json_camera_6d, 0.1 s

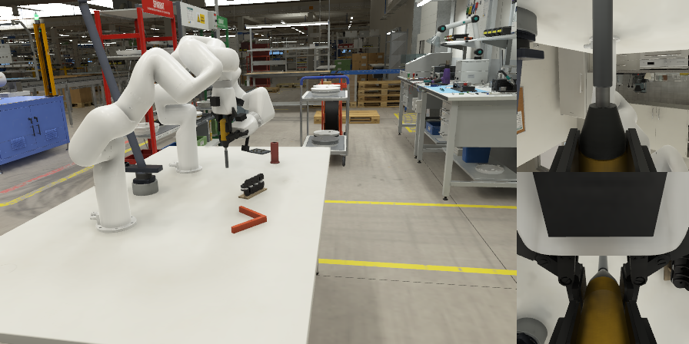R -134 -186 1621, 3 96 27, 75 16 -64, 35. L -126 -141 1642, -62 47 -62, 75 15 -64, 35. Camera 507, -4 -96 -27
{"right": {"position": [-0.134, -0.186, 1.621], "rotation": [0.659, -0.228, 0.717, 0.751, 0.157, -0.641], "gripper": 0.035}, "left": {"position": [-0.126, -0.141, 1.642], "rotation": [0.210, 0.867, 0.452, 0.753, 0.151, -0.640], "gripper": 0.035}}

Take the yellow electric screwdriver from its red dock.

{"right": {"position": [-0.134, -0.186, 1.621], "rotation": [0.659, -0.228, 0.717, 0.752, 0.157, -0.641], "gripper": 0.000}, "left": {"position": [-0.125, -0.141, 1.642], "rotation": [0.204, 0.871, 0.447, 0.753, 0.152, -0.640], "gripper": 0.054}}
